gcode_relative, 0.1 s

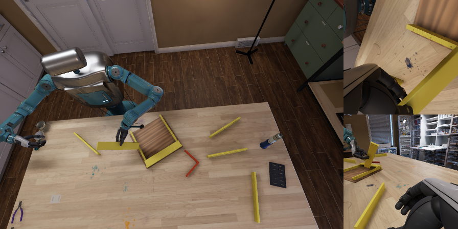R 454 -335 162, -35 60 -72, 83 56 6, 36, tips 15 21 125, 21 73 125, 4 72 125. L 568 213 180, 79 -37 -48, 61 56 56, 5, tips 16 -34 124, 21 -54 125, 3 -54 125. Base. Camera 917 564 1157, -46 1 -89, 13 99 -6

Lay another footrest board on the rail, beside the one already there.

T1 G91 G1 X0.0 Y-0.5 Z-0.3 A-0.2 B-0.2 C0.1 S36.6
T2 G91 G1 X1.4 Y16.6 Z-4.4 A3.3 B-0.7 C1.9 S0.0
